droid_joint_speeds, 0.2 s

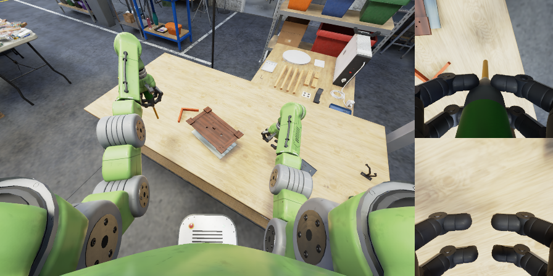R joints 19 -3 70 30 39 -117 -19, 532 -352 118, 3 -1 -100, 77 64 1, 17, tips 19 -19 128, 18 15 126, -18 15 126, -18 -14 126. L joints 8 34 65 14 59 -146 -1, 631 276 317, 1 0 -100, -62 79 -1, 10, tips 19 14 129, 18 -13 130, -18 -10 130, -18 12 130. Torso joints 743. Base. Camera 106 1 816, 54 0 -84, 1 -100 0

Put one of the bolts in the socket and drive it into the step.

[0.32, 0.14, -0.12, -0.22, -0.16, 0.36, 1.08, 0.95, 0.000, -0.018, 0.016, 0.000, 0.039, 0.025, 0.000, 0.035, 0.026, 0.000, -0.040, 0.025, -0.37, 0.21, -0.15, -0.11, -0.06, 0.12, 0.02, 1.00, 0.000, 0.000, 0.000, 0.000, 0.000, 0.000, 0.000, 0.000, 0.000, 0.000, 0.000, 0.000, 0.000, 0.000, 0.000, 0.00]
